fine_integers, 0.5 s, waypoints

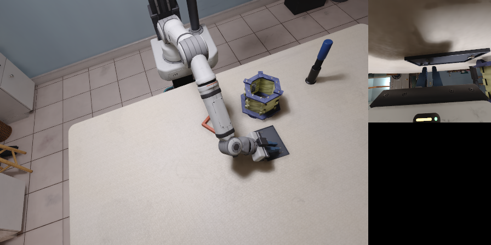R 734 267 30, 4 85 -53, -100 5 -1, 12. Base. Camera 1062 -42 937, -53 -2 -85, 23 96 -17
73426,26690,3049,-15628,16365,8606,1215,0,0,0

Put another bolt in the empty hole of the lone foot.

73576,28157,1866,-15770,16268,8687,1215,-2,1,3
